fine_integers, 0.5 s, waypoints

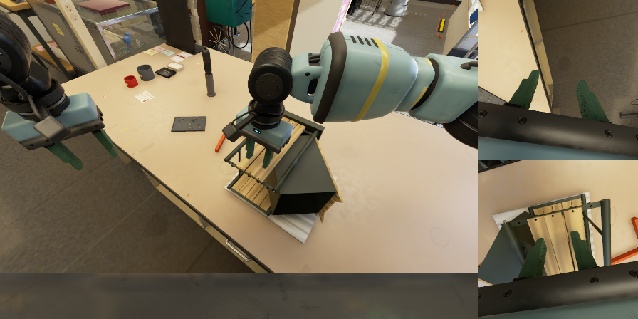R 467 -48 203, -3 3 -100, 61 80 0, 38. L 419 297 269, 0 0 -100, -49 87 0, 56. Base. Head 0 52. Camera 179 0 567, 62 0 -79, 0 -100 0
46737,-4763,20302,-9912,-29412,-264,3796,41873,29735,26929,-7975,30383,0,5580,0,0,0,-9,9081

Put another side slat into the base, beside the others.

46842,-4819,28553,-9977,-29623,-137,5819,41871,29738,26926,-7975,30382,-1,5580,1,1,0,-10,9079
